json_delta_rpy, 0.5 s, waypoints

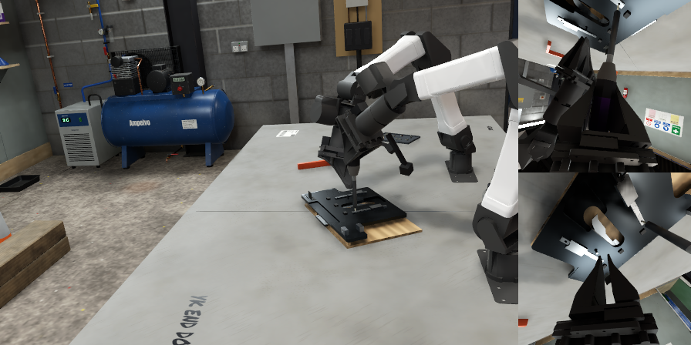R 370 -25 66, 22 26 -94, 4 96 28, 11. L 354 62 163, 62 -51 -60, 63 77 0, 31. Camera 276 1222 540, 25 -91 -32, -97 -23 -10

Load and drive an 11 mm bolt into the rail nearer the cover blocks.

{"right": {"rotation": {"roll": 0.0, "pitch": 0.1, "yaw": 0.0}}, "left": {"position": {"x": 0.0, "y": 0.0, "z": -4.0}, "rotation": {"roll": 0.1, "pitch": 0.4, "yaw": 0.2}, "grip": 0.28}}
